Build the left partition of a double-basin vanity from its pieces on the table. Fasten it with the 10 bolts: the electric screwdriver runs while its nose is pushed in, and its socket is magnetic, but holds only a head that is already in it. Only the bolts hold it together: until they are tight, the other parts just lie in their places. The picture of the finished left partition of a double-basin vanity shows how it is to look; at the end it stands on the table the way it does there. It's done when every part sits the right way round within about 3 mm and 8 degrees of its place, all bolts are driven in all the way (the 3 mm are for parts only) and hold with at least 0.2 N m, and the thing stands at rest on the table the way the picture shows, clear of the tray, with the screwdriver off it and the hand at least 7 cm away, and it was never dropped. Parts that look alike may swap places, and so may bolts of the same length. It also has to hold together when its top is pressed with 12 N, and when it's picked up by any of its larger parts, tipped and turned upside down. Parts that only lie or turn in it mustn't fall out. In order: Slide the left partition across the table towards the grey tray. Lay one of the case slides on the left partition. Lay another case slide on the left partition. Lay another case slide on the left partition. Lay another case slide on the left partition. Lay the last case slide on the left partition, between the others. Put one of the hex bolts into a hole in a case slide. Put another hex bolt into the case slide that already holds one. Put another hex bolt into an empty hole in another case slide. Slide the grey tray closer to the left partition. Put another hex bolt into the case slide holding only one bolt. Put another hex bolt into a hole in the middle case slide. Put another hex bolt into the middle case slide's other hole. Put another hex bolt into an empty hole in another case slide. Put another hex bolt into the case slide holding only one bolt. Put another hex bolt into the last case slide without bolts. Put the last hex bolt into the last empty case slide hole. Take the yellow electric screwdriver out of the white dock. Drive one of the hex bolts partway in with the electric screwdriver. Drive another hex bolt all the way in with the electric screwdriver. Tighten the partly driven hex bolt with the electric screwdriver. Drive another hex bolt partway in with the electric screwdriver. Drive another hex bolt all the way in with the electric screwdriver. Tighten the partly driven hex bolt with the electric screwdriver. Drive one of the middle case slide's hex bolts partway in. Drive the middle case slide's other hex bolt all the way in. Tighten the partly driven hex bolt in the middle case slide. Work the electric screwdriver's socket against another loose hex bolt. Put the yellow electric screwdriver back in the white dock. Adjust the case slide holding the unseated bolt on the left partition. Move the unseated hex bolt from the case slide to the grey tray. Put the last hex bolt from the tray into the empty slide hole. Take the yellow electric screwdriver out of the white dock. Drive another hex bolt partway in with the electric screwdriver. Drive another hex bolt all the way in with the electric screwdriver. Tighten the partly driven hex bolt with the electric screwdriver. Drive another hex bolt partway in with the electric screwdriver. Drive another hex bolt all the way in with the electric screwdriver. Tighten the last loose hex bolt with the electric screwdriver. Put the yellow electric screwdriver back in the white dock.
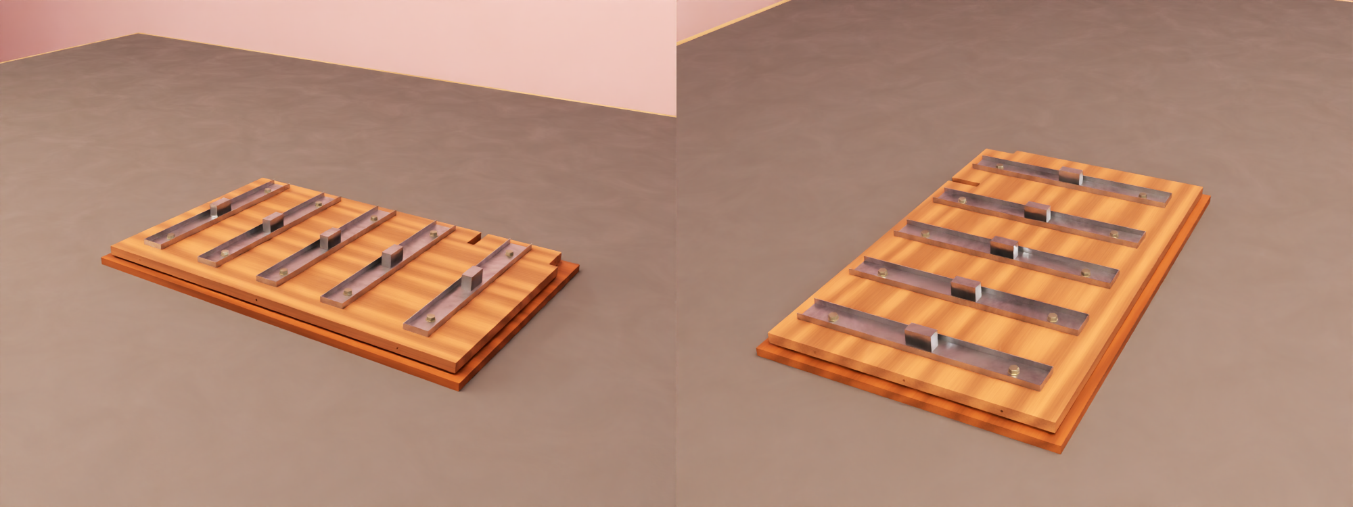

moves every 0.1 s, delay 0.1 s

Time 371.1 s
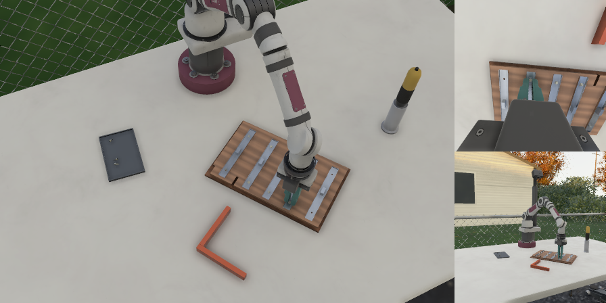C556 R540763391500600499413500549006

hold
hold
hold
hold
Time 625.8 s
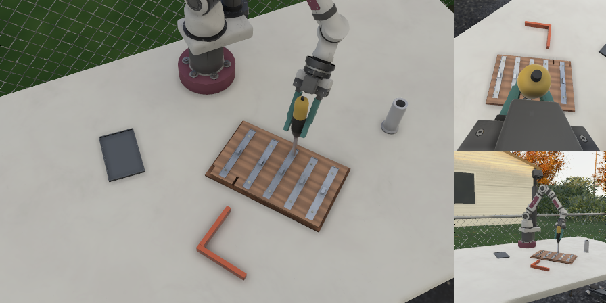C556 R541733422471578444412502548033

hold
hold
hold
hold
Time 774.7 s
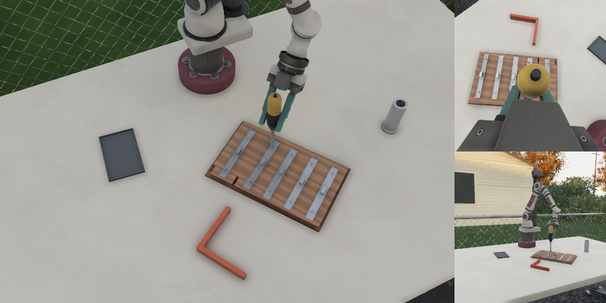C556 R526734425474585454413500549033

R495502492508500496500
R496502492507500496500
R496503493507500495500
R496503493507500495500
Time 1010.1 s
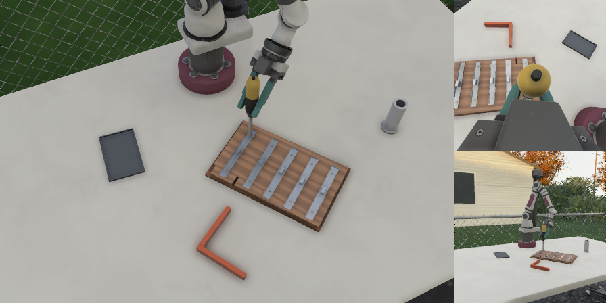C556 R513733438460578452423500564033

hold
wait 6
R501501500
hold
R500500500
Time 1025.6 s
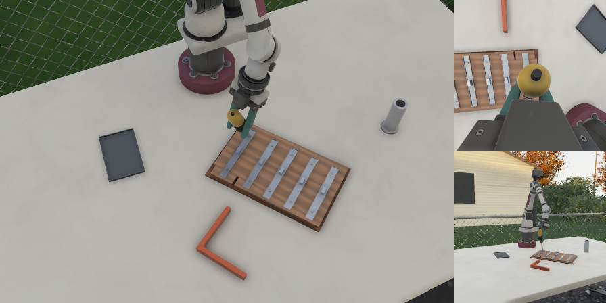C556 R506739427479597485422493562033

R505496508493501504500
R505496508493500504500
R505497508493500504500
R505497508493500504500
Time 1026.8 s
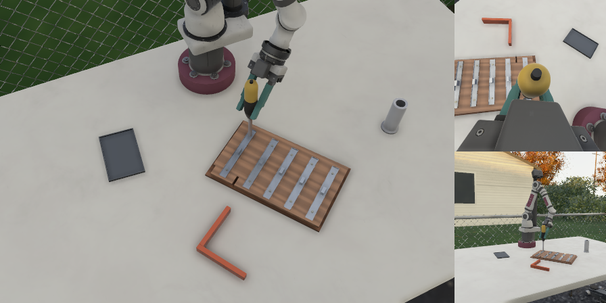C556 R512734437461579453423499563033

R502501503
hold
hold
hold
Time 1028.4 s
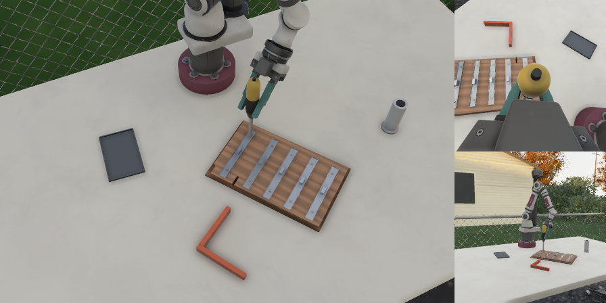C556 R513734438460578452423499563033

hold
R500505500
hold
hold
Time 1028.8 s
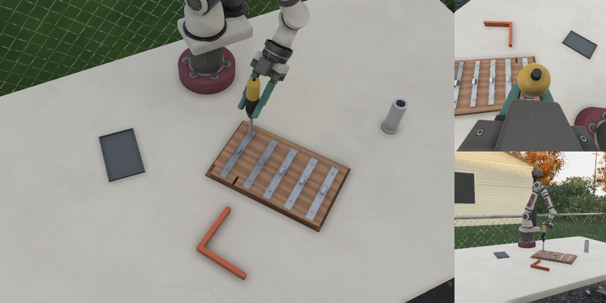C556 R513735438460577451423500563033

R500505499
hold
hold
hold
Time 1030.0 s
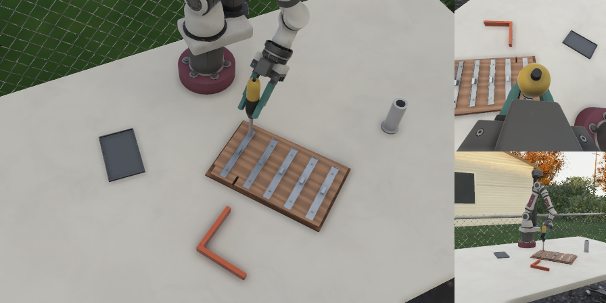C556 R513735438460578452423499563033

hold
hold
hold
hold
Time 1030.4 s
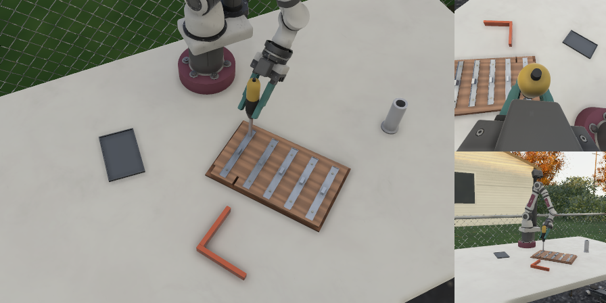C556 R513735438460578452423499563033

hold
hold
hold
hold
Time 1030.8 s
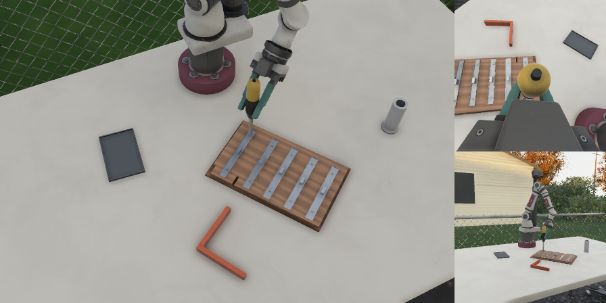C556 R513735438460578451422499562033

hold
hold
hold
hold
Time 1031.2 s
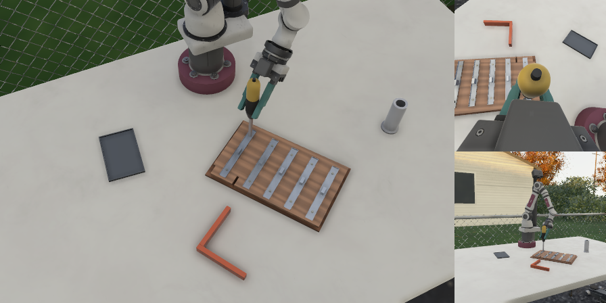C556 R513735438460578452423499563033

hold
hold
hold
hold
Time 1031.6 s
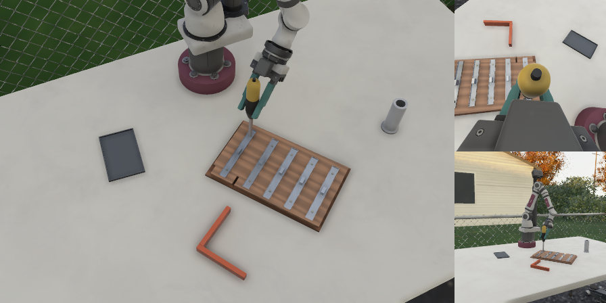C556 R513735438460578452423499563033

hold
hold
hold
hold
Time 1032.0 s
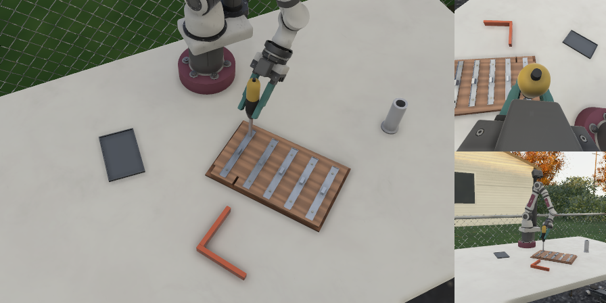C556 R513735438460578452423499563033

hold
R500502500
R500499499501498499500
R501497499501497499500
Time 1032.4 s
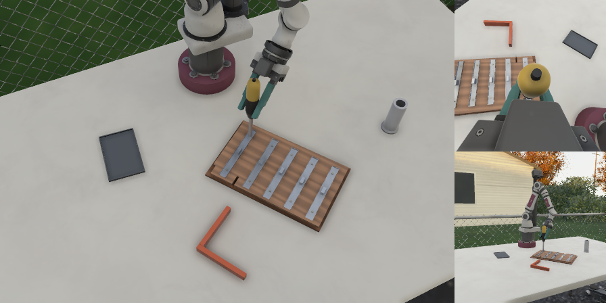C556 R513735438460578451422500563033

R501497500500497499500
R501498500
R500497500
hold
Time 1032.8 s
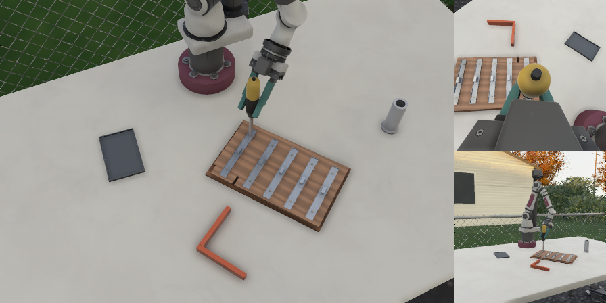C556 R513734438462578451420500560033

R500497500
R500497500
R501496500
R501495500
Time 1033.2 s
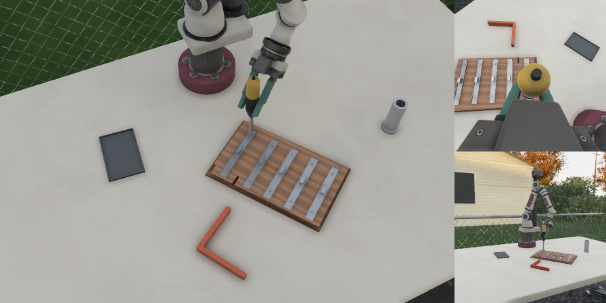C556 R513733438463578450420500560033

R500492500
R499490499
R497492495500499500500
R494494489
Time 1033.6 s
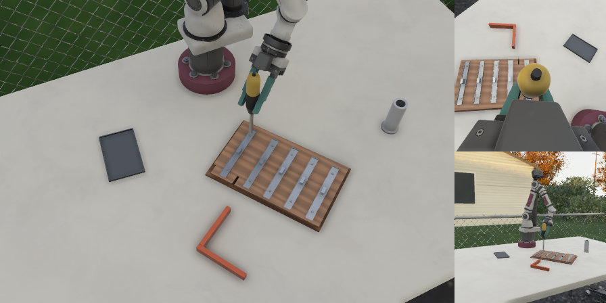C556 R513730437463579450420500560033

R489494479500497500500
R485494470499496500500
R482496464499495500500
R479499462499495500500
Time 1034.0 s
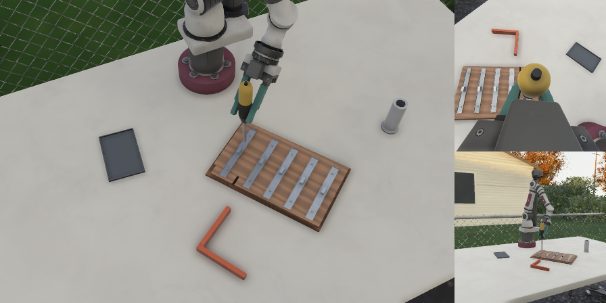C556 R507728425466579449417500555033

R479501464499495501500
R482502469499495501500
R486503477499497501500
R491502486499498501500
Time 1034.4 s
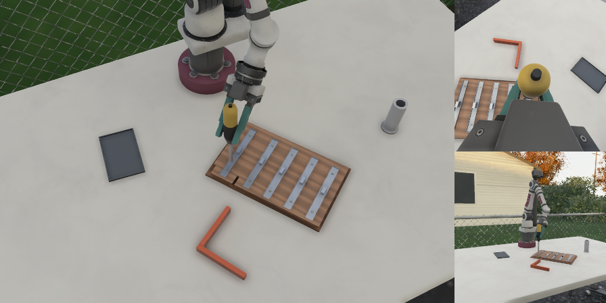C556 R499729412469579447414500550033

R496500494
R499499498
hold
hold
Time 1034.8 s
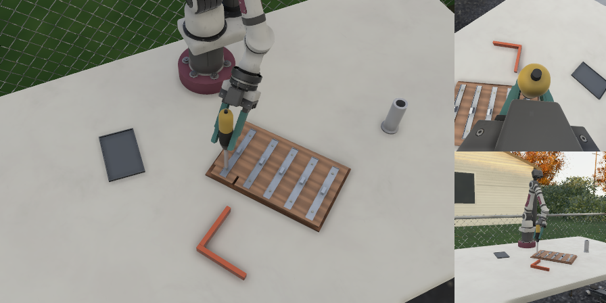C556 R498730409469578446413500549033

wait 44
R500500501
R501503502
R502506502
R502506502
R501505501
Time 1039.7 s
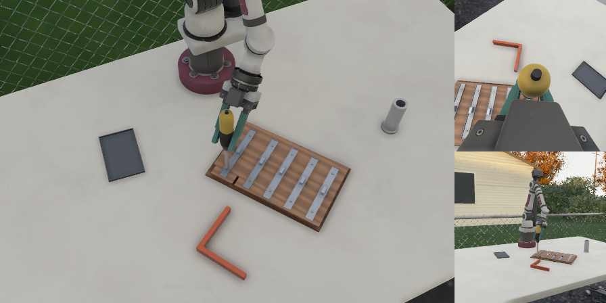C556 R498732410469578446413499549033

R500504500
R500503500
R500503500
R500504500
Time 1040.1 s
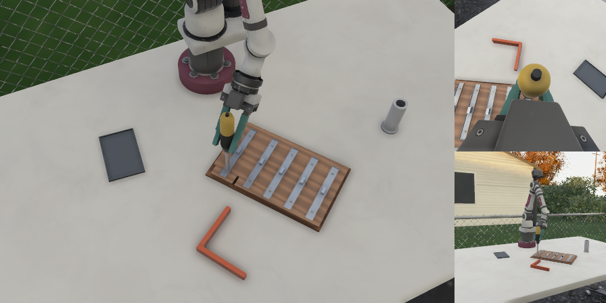C556 R498733410469578446413500549033

hold
R500503500
hold
R499503501
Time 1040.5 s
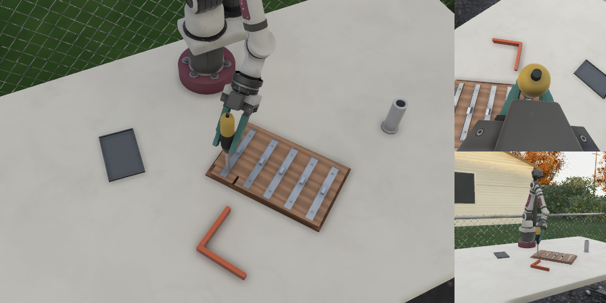C556 R498734410469578446413500549033

hold
R500503501501500499500
R500503500
R500504500
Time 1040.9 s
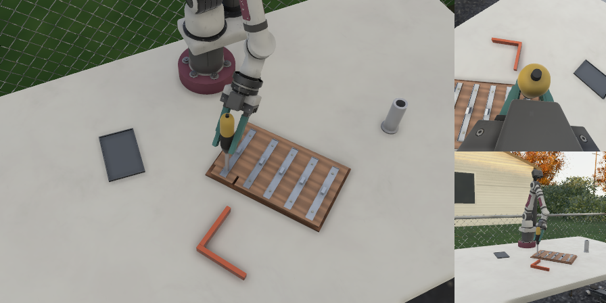C556 R498734410469578446413499549033

hold
R500503501
hold
R501503500
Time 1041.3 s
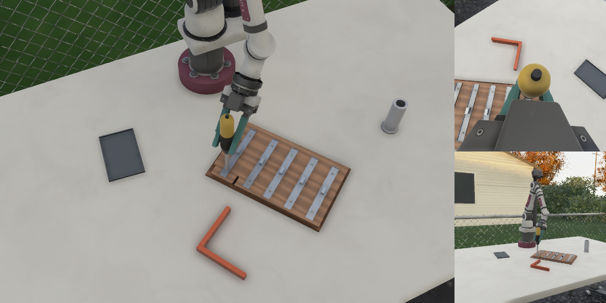C556 R498735410469578446413500549033

R501504500
hold
hold
R500504500
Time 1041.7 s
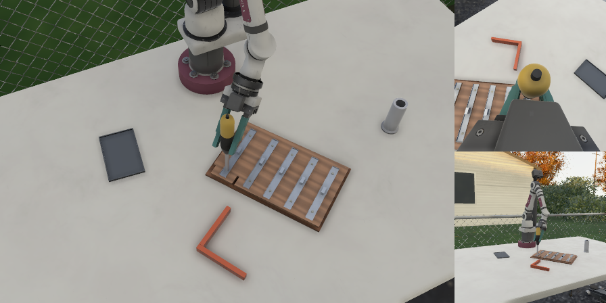C556 R498735410469578446413499549033

hold
hold
hold
hold
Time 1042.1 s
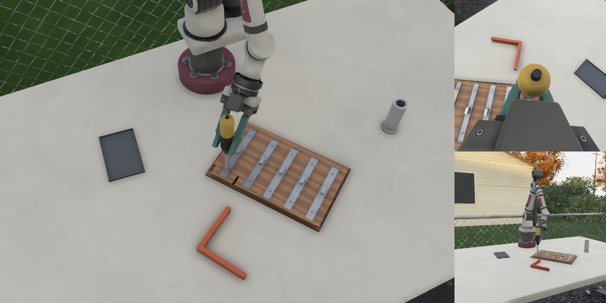C556 R498735410469578446413499549033

hold
hold
hold
hold
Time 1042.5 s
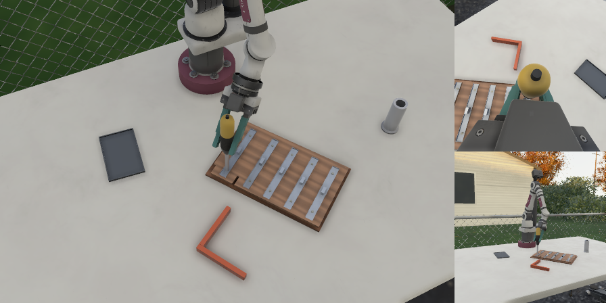C556 R498735410469578446412499548033

hold
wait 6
R500502500
R500499500500498499500
R501497500500496499500
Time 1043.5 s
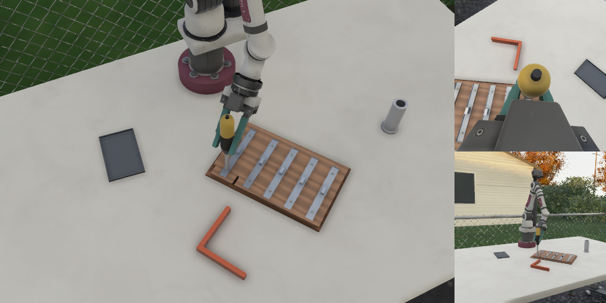C556 R498735410469578446413499549033

R501497500
R501498500
R500498500500499500500
R500497500
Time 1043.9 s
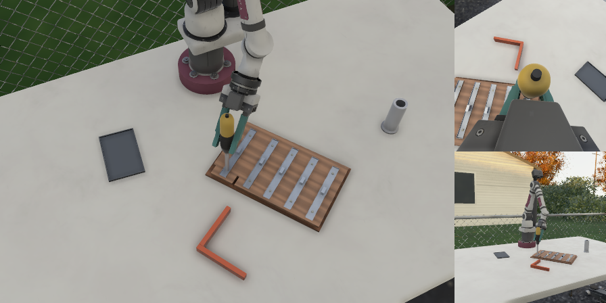C556 R498734410471578445411499546033

R500496500
R500496500
R501496500
R501494501
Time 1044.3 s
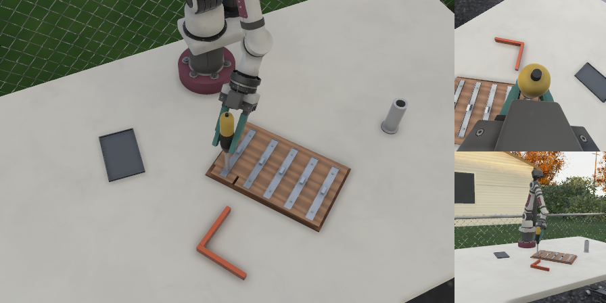C556 R498733410471578445411500545033

R500492501
R499492500
R500495500
hold
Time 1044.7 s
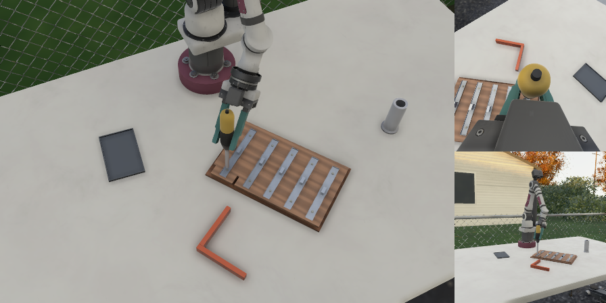C556 R498730410471578445411500545033

R500499500
hold
hold
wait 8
R503498501
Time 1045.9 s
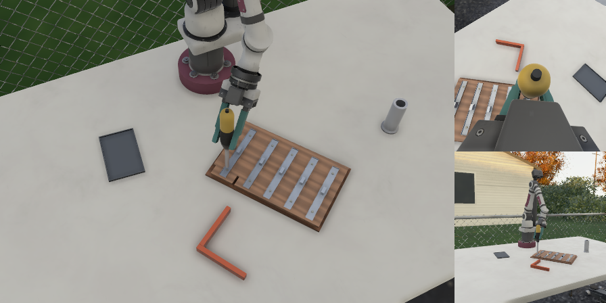C556 R498730410471578444411500545033

R509496502499499501500
R519494504497499502500
R529493507495498502500
R538491508494497503500
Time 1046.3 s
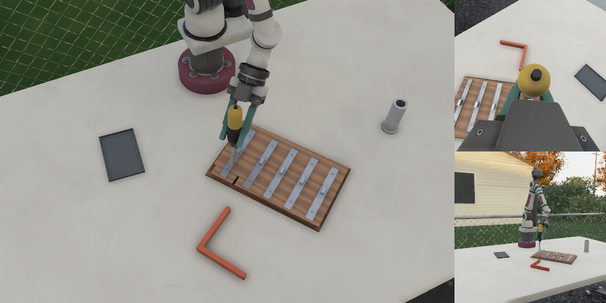C556 R504728411470576442410499545033

R545488508494497503500
R548487510494497503500
R548489511495497503500
R547491512495497502500
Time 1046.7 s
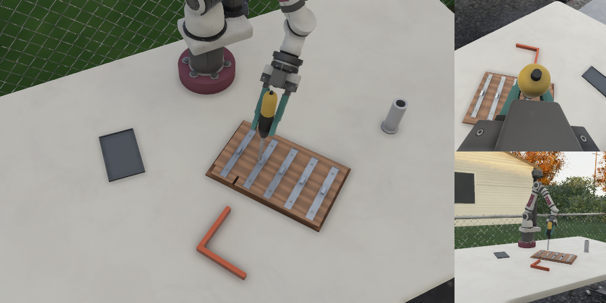C556 R526723416469567433409498541033

R548491512496497501500
R548490512497497501500
R547489514497498500500
R547488514498498500500
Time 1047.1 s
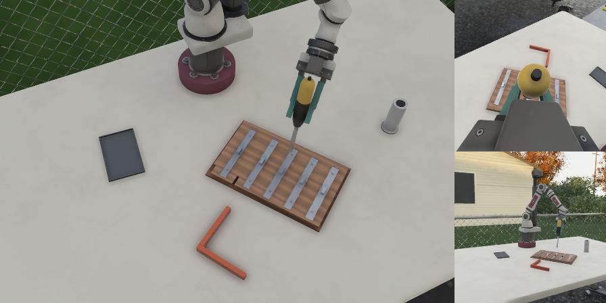C556 R544719422470563429408498538033

R548488513499497500500
R548489513500497499500
R548491515501497498500
R548491516502497498500
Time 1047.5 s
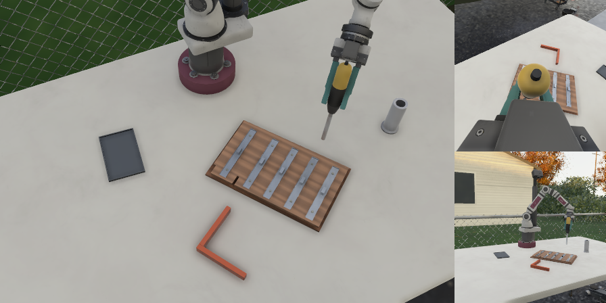C556 R564714428472563427406499535033

R549489517503497498500
R549489517504496498500
R549490519505495498500
R549492518506495497500
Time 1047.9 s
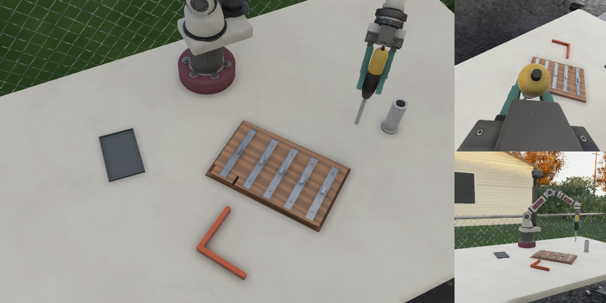C556 R587710437477568430405499531033

R548492517507494497500
R545494516507494497500
R541496516507494497500
R533498513506495498500
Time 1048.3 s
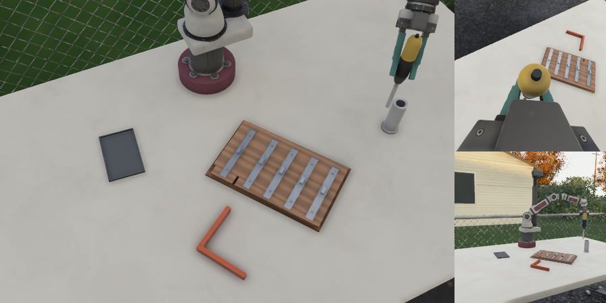C556 R606707445484576437403499524032

R524499509504496498500
R514499505502497499500
hold
hold
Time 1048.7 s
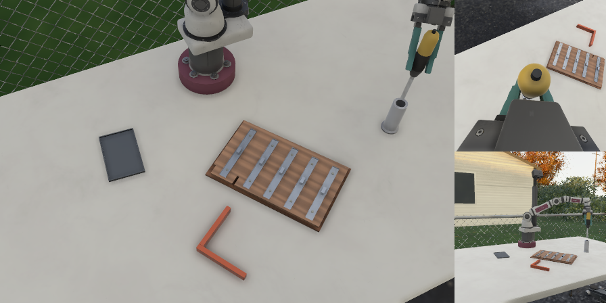C556 R613707448487579439402500520033

hold
hold
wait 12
R501501501
R501505501
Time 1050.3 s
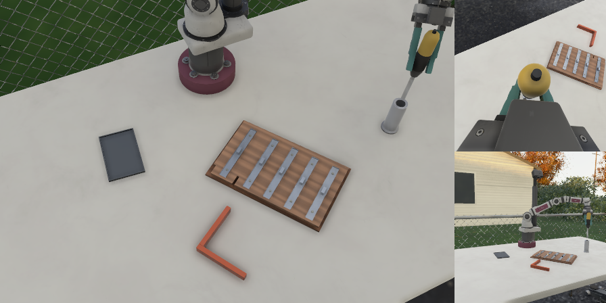C556 R613707447488579439402500520033

R501509501
R500514501
R500520500
R500525500
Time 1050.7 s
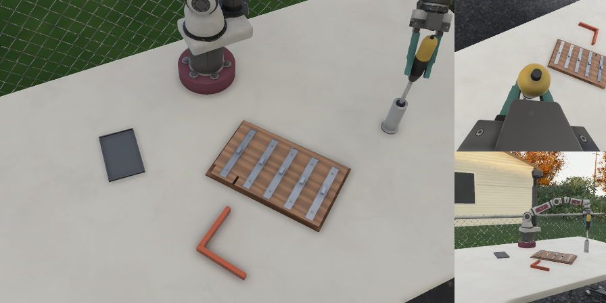C556 R613714448487578439402500520033

R500528500
R500530501
R500530501
R500527501
